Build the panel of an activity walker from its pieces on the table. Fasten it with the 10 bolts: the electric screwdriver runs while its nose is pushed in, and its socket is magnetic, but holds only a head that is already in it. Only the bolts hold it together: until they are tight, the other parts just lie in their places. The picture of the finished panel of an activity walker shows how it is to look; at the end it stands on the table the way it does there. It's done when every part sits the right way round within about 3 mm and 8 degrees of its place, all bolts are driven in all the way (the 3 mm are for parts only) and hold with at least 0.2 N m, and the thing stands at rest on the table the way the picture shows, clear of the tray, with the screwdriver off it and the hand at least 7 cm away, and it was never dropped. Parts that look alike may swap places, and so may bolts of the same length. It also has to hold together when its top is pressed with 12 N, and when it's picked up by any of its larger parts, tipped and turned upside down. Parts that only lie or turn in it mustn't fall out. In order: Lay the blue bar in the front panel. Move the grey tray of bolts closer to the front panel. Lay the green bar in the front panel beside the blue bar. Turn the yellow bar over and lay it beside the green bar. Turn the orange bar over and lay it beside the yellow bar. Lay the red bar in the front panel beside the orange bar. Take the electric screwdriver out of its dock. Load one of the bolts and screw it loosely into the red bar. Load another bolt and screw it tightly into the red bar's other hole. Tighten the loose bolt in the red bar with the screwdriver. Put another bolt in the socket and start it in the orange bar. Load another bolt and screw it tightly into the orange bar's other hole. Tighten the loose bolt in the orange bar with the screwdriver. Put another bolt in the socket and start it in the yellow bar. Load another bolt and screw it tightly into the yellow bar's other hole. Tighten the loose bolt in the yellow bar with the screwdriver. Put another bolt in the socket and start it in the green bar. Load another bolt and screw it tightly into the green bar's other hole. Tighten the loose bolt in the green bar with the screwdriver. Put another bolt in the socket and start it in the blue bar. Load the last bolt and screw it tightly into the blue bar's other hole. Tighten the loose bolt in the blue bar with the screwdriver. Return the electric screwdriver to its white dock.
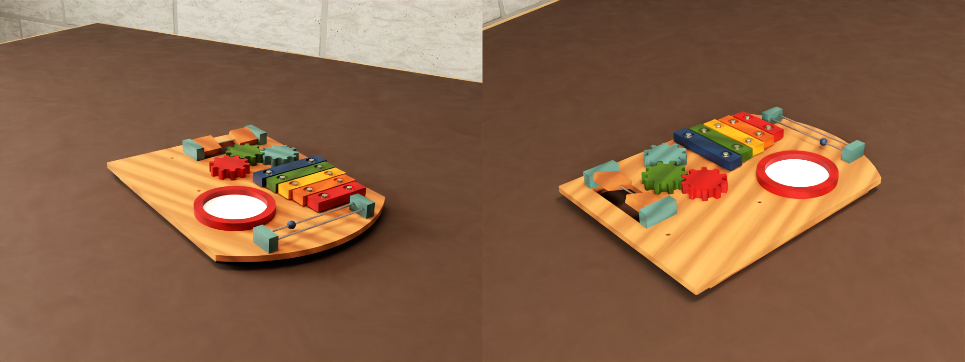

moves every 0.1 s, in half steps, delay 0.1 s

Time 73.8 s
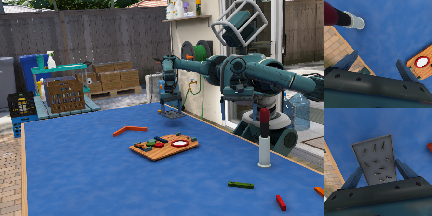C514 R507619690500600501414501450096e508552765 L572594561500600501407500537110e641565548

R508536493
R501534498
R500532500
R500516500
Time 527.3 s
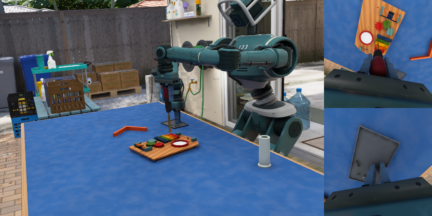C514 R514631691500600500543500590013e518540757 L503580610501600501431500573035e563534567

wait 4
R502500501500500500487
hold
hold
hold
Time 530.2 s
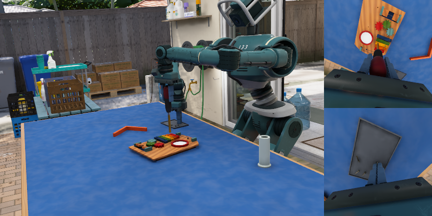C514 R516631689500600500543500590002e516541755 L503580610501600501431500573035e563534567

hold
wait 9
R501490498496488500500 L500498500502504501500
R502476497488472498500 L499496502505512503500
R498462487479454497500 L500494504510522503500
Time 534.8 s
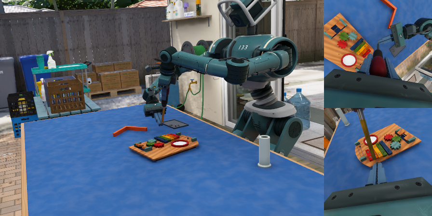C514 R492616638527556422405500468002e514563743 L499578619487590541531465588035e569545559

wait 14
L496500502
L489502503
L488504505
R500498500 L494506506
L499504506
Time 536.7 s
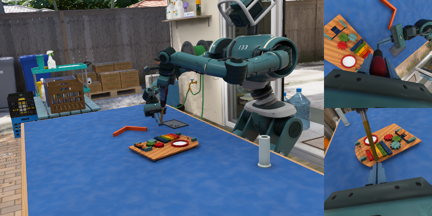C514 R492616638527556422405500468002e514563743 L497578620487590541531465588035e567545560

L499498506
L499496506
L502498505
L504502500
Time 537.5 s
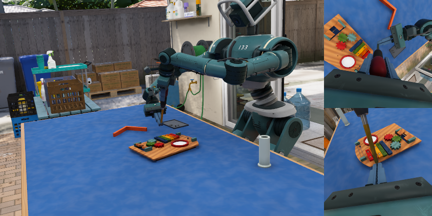C514 R492616638527556422405500468002e514562743 L497579621486590541531464588035e568546560

L499498506502486492500
L497500505505466482500
L497500501511442472500
L498502499514422464500
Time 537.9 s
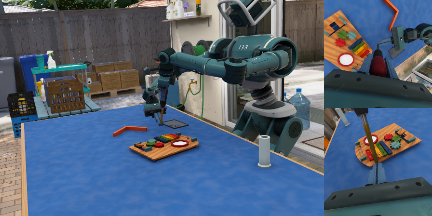C514 R491616638527556422405501468002e514562743 L497579621487591540518462591035e567545561

L500502500516414461500
L499500502516412461500
L499500502517412459500
L499500502515412458500
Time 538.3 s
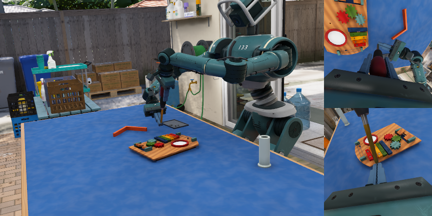C514 R491616639527556422405500468002e514562743 L497579621487590542455457578035e567544560

L500498500514412460500
L502498501512434470500
L500498500508468486500
L500498500
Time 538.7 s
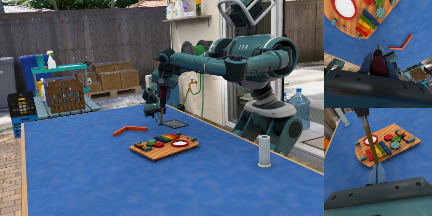C514 R491616638527556422405500468001e514562743 L498579621487590542410471532035e568543560

hold
hold
hold
hold
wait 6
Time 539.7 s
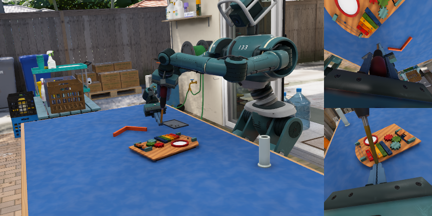C514 R491616638527556422405500468001e514562743 L498579621487590543409472531035e568543560

hold
L499500502500508504500
R500502500500500500514 L499500502498518508500
R501502498500500500511 L499500502500516509500
L500500500
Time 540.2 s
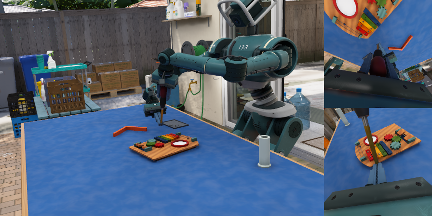C514 R492616638527556422405501468006e514563743 L497579622487590542412470537035e567543560

hold
L501498498
L503490495
L505476487498502499500
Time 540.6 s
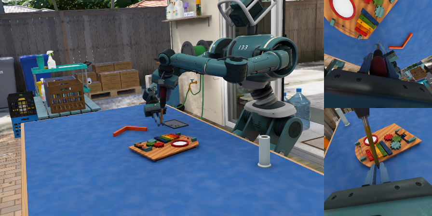C514 R492616638527556422405501468012e514563743 L497579622487589543414468539035e568544560

L507474476487508499500
L504482468473518499500
L504496465463526497500
L502504464459530495500
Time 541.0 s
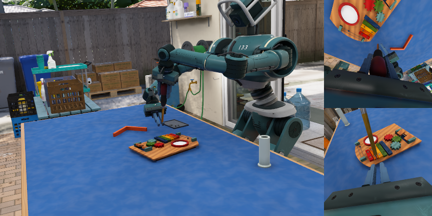C514 R492616638527556422405500468012e514563743 L499576617490593535416473547035e567539560

L502514464457530494500
L503520463460530493500
L502526471471522495500
L501528487486510497500
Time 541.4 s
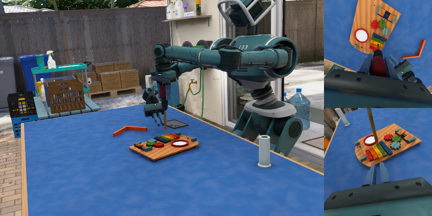C514 R492616638527556422405500468012e514563743 L499578609499600507428494569035e563534567

L499522497
hold
L500500500500500500500
hold
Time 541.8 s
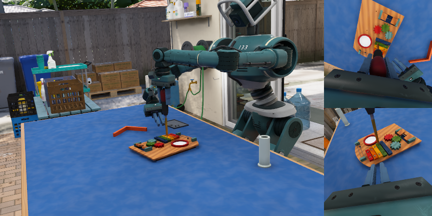C514 R492616638527556422405500468012e514563743 L499583608501600501431500573035e562535568

hold
hold
hold
hold
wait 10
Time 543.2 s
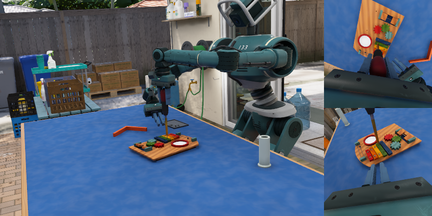C514 R492616638527556422405500468012e514563743 L499583608501600501431500573035e562535568

hold
hold
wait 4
L501500498
L502500497
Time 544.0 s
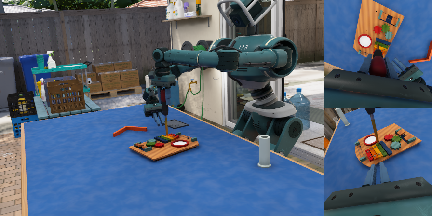C514 R492616638527556422405500468012e514563743 L499583608501600501431500573035e562535568

L502502497
L501502498
L502504501
hold
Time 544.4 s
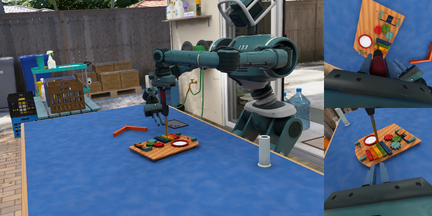C514 R492616638527556422405500468012e514563743 L499583607501600501431500573035e562535567

L500502500
L500502500
L500504500
L500504500
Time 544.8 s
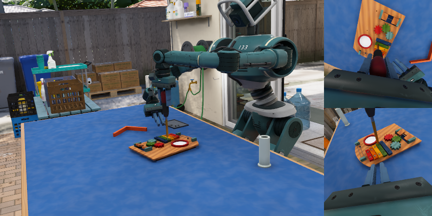C514 R492616638527556422405500468012e514563743 L499584607501600501431500573035e562535567

L500502500
L500502500
L500502500
L500502500
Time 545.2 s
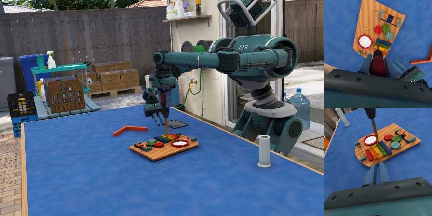C514 R492616638527556422405500468012e514563743 L499585607501600501431500573035e562536567

L500502500
L500502500
L500504500
L500504500
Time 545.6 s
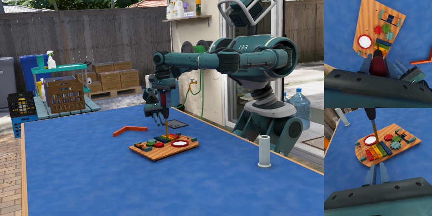C514 R492616638527556422405500468012e514563743 L499586607501600501431500573035e562536567

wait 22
L498504499
hold
L498502499
hold
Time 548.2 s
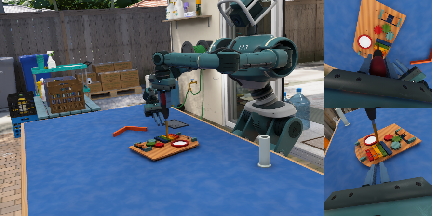C514 R492616638527556422405500468012e514563743 L499586607501600501431500573035e562536568

L500502500
hold
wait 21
L498502499
hold
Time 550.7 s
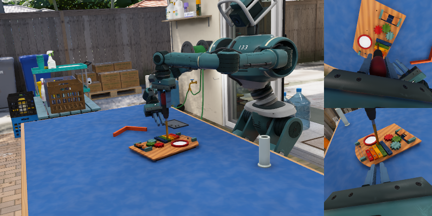C514 R492616638527556422405500468012e514563743 L499586607501600501431500573035e562536567

L497502498
hold
L500500500
hold
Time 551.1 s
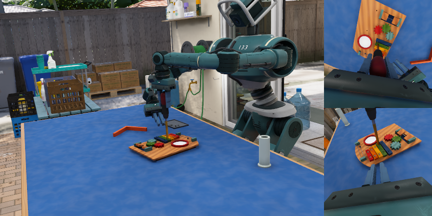C514 R492616638527556422405500468012e514563743 L499586607501600502431500573035e562536568

hold
hold
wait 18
R503500499500500500503 L498502499
R509498492 L500506500
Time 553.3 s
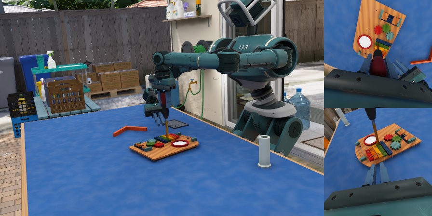C514 R492616638527556422405500468012e514563743 L499586607501600501431500573035e562536567

R518498480502500501494 L500510500
R527498469
R535498462503500499495 L498510499
R537500459
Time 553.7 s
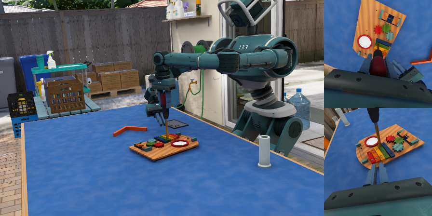C514 R495616635527557422405500468009e513562741 L499587607501600501431500573035e562537567

R533506461
R527518469502502501500
R519526479
R513526485500500500500
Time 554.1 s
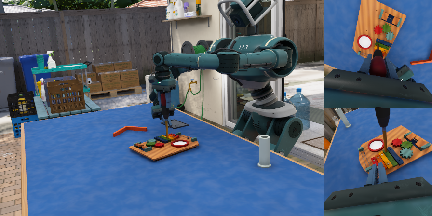C514 R502617627526558422405501469006e511562737 L499587607501600501431500573035e562537568

R508524491 L500510500
R501516494
R499510497
R498510499 L499508497
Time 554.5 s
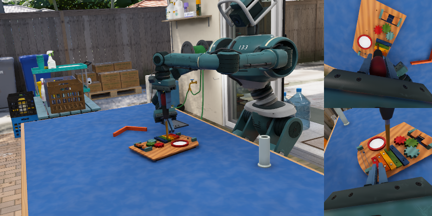C514 R504622625526558423405501469006e512565734 L499587607501600501431500573035e562537568

R499510502
R497510501
R496510502
R499514502
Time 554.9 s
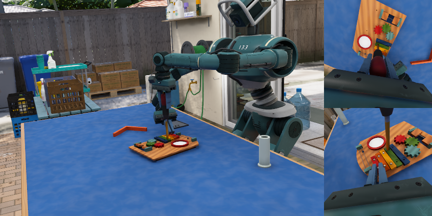C514 R504623625526557422405500469006e512566734 L499587607501600501431500573035e562537567

R501516503
R501516503
hold
hold
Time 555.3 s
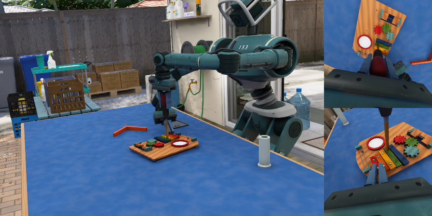C514 R504623624526556422405500469006e512567734 L499587607501600501431499573035e562537567

hold
hold
hold
hold
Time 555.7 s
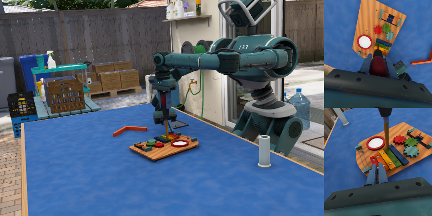C514 R504623624526556421405500469006e512567734 L499587607501600501431499573035e562537567

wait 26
L498502499
L498494499
L498482499
L498470499
R502504505 L498462499
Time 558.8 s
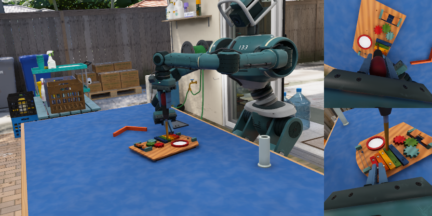C514 R503623624526556421405500469006e512567734 L499586607501600501431500573035e562536567

R500484509 L497466501
R491462527503500499503 L498474499
R480444555e505458551
R474446582504502498500
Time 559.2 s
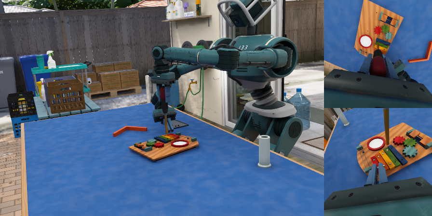C514 R503619627526557422405501469007e512564737 L499579607501600501431500573035e562533568

R472456594506504494500
R481470586514514483505
R495486569526530466500
R508496543536542456500
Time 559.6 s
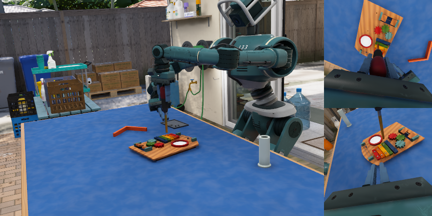C514 R498610644525560424404507474012e516556751 L499579607501600501431500573035e562533568

R511502529540548454500 L500498500
R515504522540552454500
R516506521541556456500
R514506520539558460503e492454491
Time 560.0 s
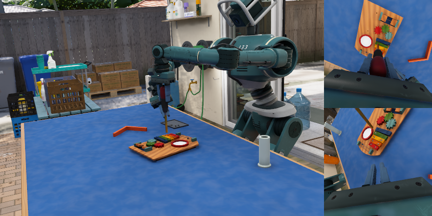C514 R500610652522572434409540512012e516547754 L499579607501600501431500573035e562533568

R512508519537560463500 Le499506502
R514508520537562463496e492460486
R515510522536564465500 Le499504502
R514506520536566470500e492460482
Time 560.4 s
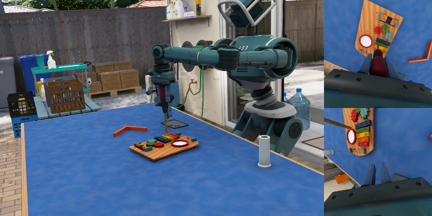C514 R503611656518583447438551559015e515539752 L499579607501600501431500573035e562533568

R516514521536568472500
R513506517534568476500
R514512520532570477500
R511510520531572481500
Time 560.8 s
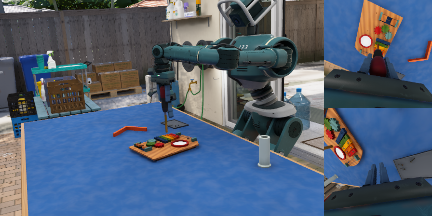C514 R506613660513591461483540590010e513532748 L499579607501600501431500573035e562533568

R513510521529572485500e494490483
R516510521530574487500e494502487
R516510521528576491500
R516510521527576492500
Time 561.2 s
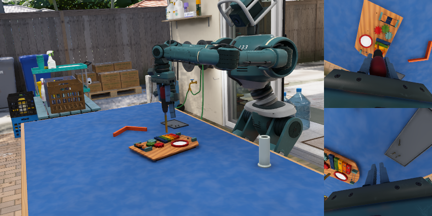C514 R509615665507597479542517589010e511529743 L499579607501600501431500573035e562533568

R515512522527576497500
R517518526525572500500e491504479
R523524529522568501500e493528492
R525532528515552502500
